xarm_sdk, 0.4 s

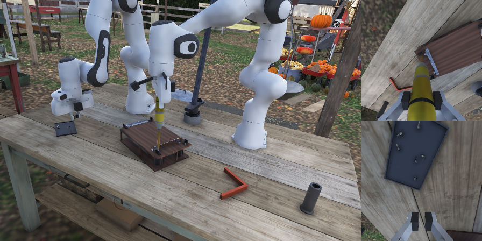R 486 -425 94, 0 3 -100, -98 22 1, 9. L 510 70 301, -1 2 -100, -75 -66 -1, 34. Camera 1263 511 648, -82 -38 -43, -45 89 8
right.set_servo_cartesian([486.2, -424.9, 94.4, 179.5, 1.9, -102.7])
right.set_gripper_position(100)
left.set_servo_cartesian([509.8, 70.2, 300.8, -179.7, 1.0, -48.7])
left.set_gripper_position(359)

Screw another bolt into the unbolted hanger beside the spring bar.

right.set_servo_cartesian([489.7, -450.7, 72.5, 180.2, 0.1, -63.8])
right.set_gripper_position(103)
left.set_servo_cartesian([509.8, 70.2, 302.0, -179.6, 0.9, -48.6])
left.set_gripper_position(0)
